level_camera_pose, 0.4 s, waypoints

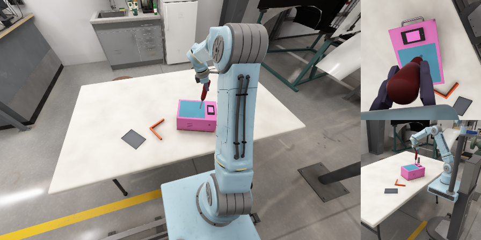R 149 466 602, 37 93 -4, -9 -1 -100, 34. Base. Camera 1566, 0 78 63, 100 0 0
R537616400537593496491499400034 B500500500

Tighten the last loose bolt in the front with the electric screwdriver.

R554617386538591481457499410000
